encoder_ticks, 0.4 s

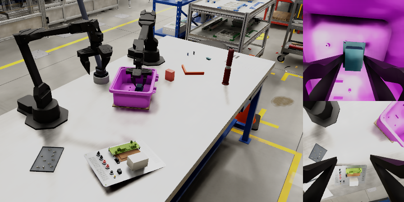R joints 22 -12 88 0 105 40, 325 -363 303, -1 0 -100, 30 95 -1, 66. L joints 64 31 81 -1 69 3, 270 38 41, 1 1 -100, 88 48 1, 40. Camera 1162 -1195 852, -47 72 -52, 83 56 3
2298,1913,3047,2047,3238,2499,66,2780,2396,2972,2040,2831,2083,40

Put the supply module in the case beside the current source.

2298,1913,3047,2047,3238,2499,66,2780,2376,2946,2041,2873,2078,40
